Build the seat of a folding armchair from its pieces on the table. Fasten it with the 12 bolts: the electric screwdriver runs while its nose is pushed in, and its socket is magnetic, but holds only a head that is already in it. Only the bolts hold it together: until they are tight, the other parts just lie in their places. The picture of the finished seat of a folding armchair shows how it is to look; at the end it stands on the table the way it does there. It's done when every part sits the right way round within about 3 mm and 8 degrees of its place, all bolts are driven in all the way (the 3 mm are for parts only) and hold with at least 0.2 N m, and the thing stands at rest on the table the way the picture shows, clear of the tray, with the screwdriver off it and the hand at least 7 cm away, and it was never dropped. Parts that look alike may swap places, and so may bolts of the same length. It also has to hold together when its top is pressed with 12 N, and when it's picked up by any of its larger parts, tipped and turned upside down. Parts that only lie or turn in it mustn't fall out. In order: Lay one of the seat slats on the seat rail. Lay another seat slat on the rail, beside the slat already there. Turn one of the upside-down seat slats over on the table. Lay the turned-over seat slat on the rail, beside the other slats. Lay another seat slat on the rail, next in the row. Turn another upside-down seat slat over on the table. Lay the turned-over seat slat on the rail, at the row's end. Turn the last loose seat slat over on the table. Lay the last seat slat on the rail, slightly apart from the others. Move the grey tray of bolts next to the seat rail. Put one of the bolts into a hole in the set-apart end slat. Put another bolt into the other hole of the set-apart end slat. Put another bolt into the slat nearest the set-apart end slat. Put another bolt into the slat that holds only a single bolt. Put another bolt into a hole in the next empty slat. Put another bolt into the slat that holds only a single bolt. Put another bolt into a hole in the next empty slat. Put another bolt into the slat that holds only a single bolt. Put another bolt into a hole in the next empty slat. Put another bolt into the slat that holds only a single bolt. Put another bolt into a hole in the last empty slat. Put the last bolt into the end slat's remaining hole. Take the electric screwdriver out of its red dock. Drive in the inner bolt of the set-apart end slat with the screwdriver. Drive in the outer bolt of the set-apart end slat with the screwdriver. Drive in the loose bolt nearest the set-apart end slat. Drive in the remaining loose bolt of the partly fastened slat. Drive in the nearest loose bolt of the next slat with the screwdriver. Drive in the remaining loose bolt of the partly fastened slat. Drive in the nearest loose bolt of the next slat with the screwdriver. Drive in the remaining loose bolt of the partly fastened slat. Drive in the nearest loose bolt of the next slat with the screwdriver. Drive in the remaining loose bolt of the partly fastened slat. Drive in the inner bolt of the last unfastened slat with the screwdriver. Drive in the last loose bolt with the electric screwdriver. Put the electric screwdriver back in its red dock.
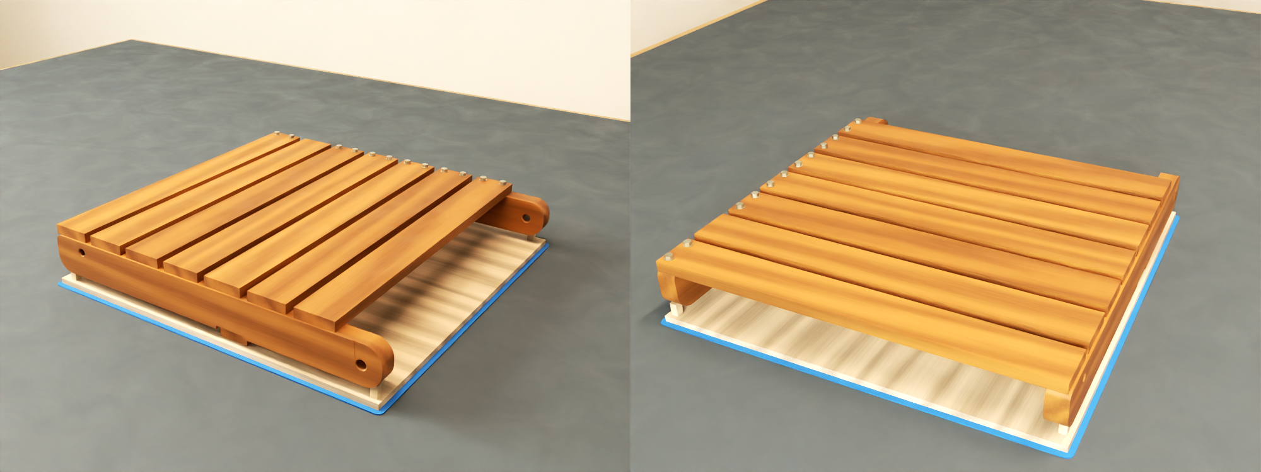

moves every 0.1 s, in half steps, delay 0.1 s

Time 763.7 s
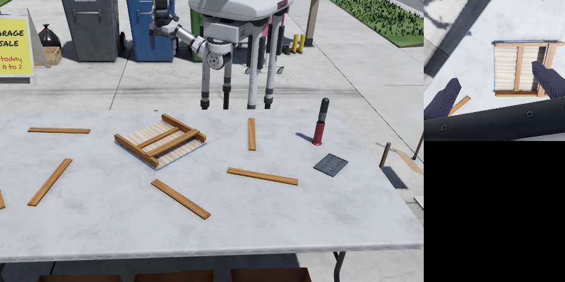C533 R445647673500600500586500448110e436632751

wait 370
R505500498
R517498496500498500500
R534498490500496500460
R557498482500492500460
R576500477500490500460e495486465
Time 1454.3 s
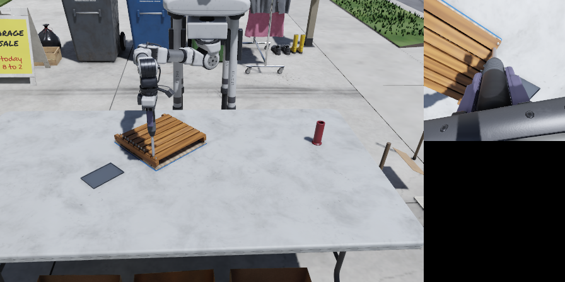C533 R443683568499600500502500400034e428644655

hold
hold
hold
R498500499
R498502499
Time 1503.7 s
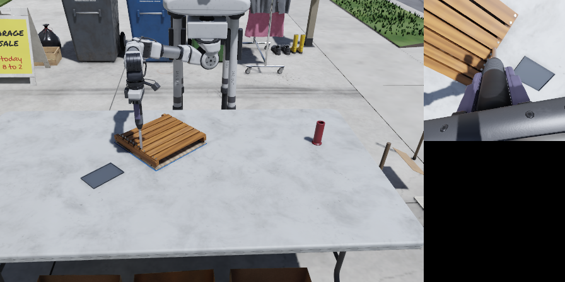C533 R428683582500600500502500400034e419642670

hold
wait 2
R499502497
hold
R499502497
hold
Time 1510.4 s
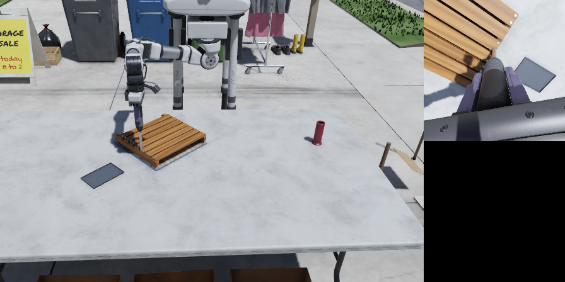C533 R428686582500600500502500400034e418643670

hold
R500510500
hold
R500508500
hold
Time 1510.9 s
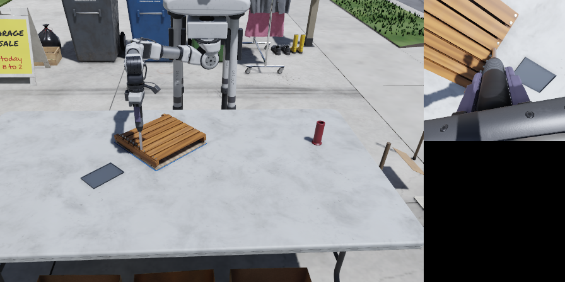C533 R428686582500600500502500400034e418643670

hold
hold
hold
hold
hold
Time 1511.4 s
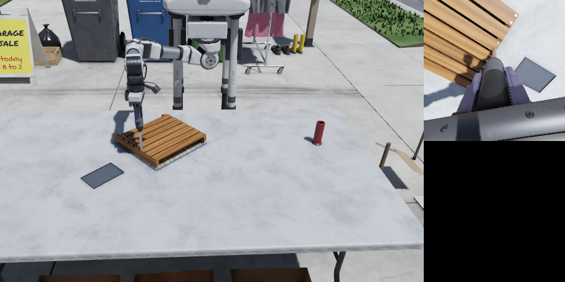C533 R428686582500600500503500400034e418643670

hold
hold
hold
hold
hold
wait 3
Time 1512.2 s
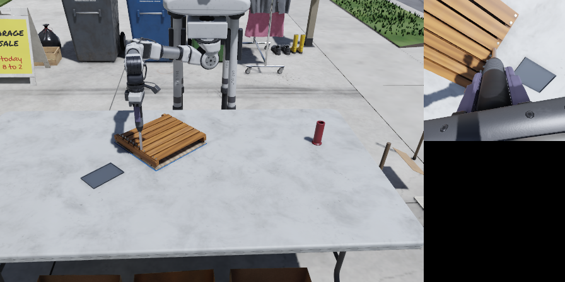C533 R428686582500600500503500400034e418643670

hold
hold
hold
hold
hold
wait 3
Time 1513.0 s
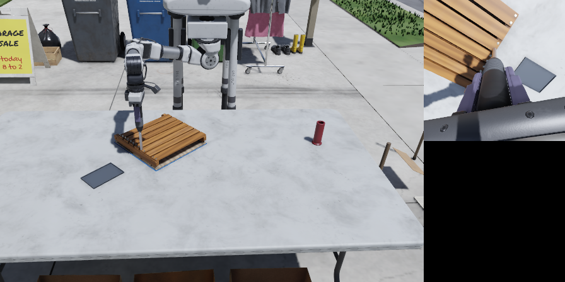C533 R428686582500600500502500400034e418643670

hold
hold
hold
hold
hold
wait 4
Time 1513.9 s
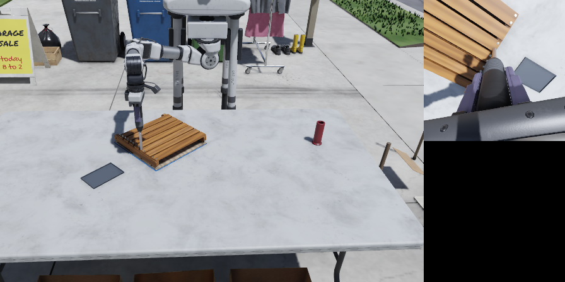C533 R428686582500600500502500400034e418643670

hold
hold
hold
hold
hold
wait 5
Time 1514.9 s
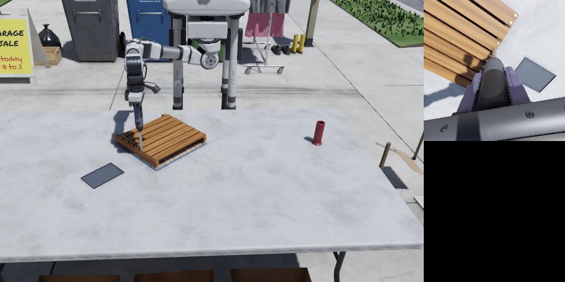C533 R428686582500600500502500400034e418643670

hold
hold
hold
hold
hold
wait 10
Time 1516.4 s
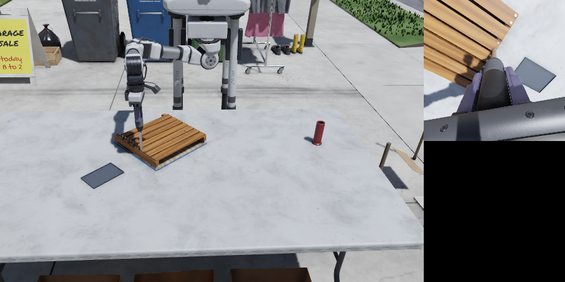C533 R428686582500600500502500400034e418643670

hold
hold
hold
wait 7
R500506500
R500500500
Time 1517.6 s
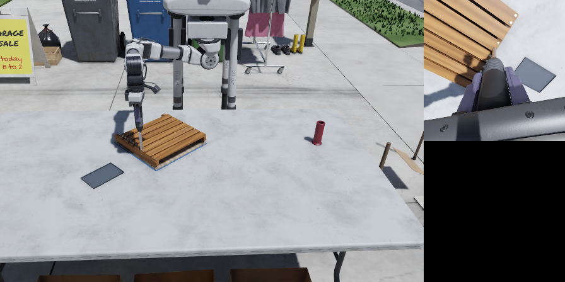C533 R428686582500600500502500400034e418643670

R498492499
R497482501
R493476506
R488472514
R485484516
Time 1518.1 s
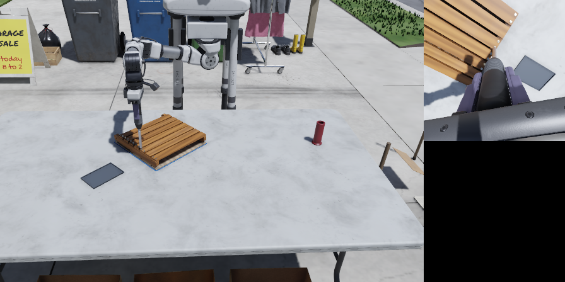C533 R427682583500600500502500400034e418641671

R487496512
R492498510
R496498505
hold
hold
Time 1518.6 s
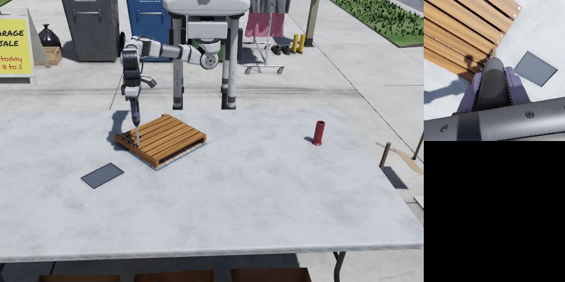C533 R424682585500600500502500400034e418641673

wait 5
R501500503
R501502503
R502502501
R500502500
R500502500
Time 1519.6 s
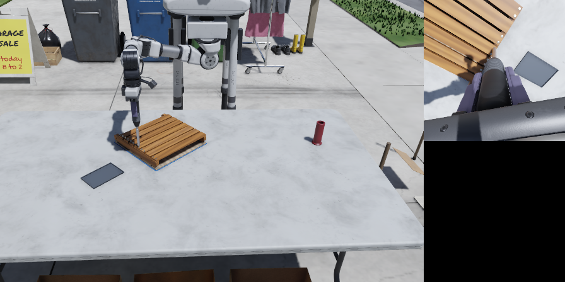C533 R425683585500600500502500400034e417641673

R500504500
hold
R500502500
R500504500
hold
